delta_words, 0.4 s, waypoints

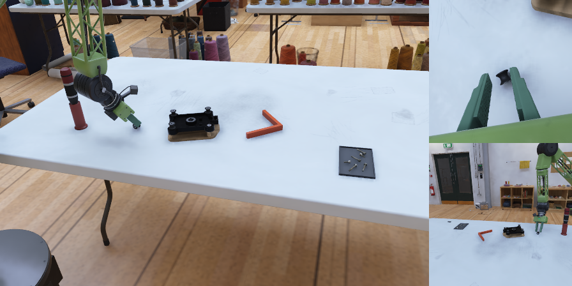R -323 630 1204, 33 81 48, 65 18 -74, 30. Base. Camera 653, -3 52 85, 100 7 0

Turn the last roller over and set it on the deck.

R left 1 up 3 near 2 tipnear 4 cw 21 tipleft 15 B500500500
